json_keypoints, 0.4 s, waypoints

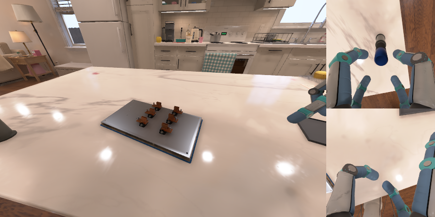R 350 -301 129, 0 0 -100, -98 -20 0, 14, tips 0 -14 112, 95 0 110, 0 14 111, -96 0 109. L 358 515 248, -1 -1 -100, -91 -41 2, 61, tips 0 38 123, 37 0 123, 0 -37 123, -38 0 123. Base. Camera 165 7 261, 83 7 -56, 8 -100 0
{"right": {"points": [349.3, -301.0, 249.4, 366.3, -297.6, 129.5, 333.2, -304.5, 129.4], "thumb": [0.0, -13.7, 111.5], "index": [94.9, 0.0, 109.8], "middle": [0.0, 13.6, 111.0], "ring": [-96.0, 0.0, 108.8]}, "left": {"points": [359.3, 515.6, 367.8, 320.5, 498.0, 248.5, 394.7, 531.0, 247.1], "thumb": [0.0, 37.7, 123.4], "index": [37.2, 0.0, 122.7], "middle": [0.0, -36.9, 122.8], "ring": [-37.5, 0.0, 123.4]}, "base": [0.0, 0.0, 0.000]}

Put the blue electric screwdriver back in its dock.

{"done": true}
